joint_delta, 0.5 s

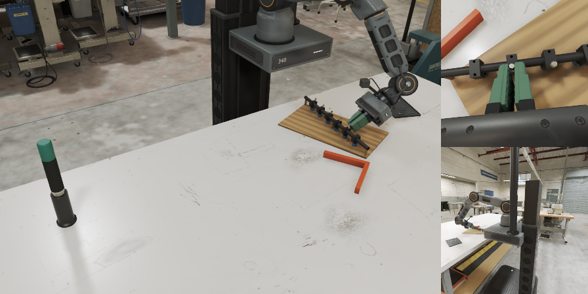R joints -10 69 73 -52 73 -41, 562 -54 51, -16 -79 -59, -99 15 7, 6. Torso joints 525. Base. Camera 1317 -970 732, -71 41 -57, 50 86 -1

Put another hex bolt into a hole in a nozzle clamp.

R501507493500499500494 B500500500
